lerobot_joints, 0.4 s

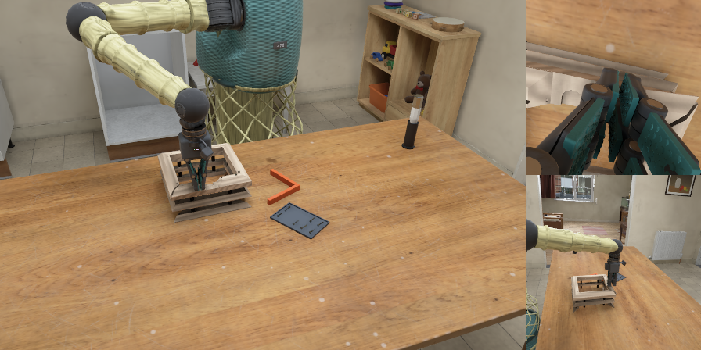R joints 112 71 55 99 -85 -75 37, 699 -537 126, 0 0 -100, -20 -98 0, 5. Torso joints 639. Base. Camera 1705 -862 816, -74 39 -54, 46 89 1
{"j1.pos": 111.7, "j2.pos": 70.5, "j3.pos": 54.9, "j4.pos": 98.6, "j5.pos": -84.8, "j6.pos": -74.8, "j7.pos": 36.7, "grip.pos": 4, "t1.pos": 638.8, "forward.pos": 0.0, "left.pos": 0.0, "turn_left.pos": 0.0}

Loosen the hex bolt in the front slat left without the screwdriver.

{"j1.pos": 111.5, "j2.pos": 70.5, "j3.pos": 54.8, "j4.pos": 98.6, "j5.pos": -84.8, "j6.pos": -74.5, "j7.pos": 36.4, "grip.pos": 0, "t1.pos": 638.6, "forward.pos": 0.0, "left.pos": 0.0, "turn_left.pos": 0.0}
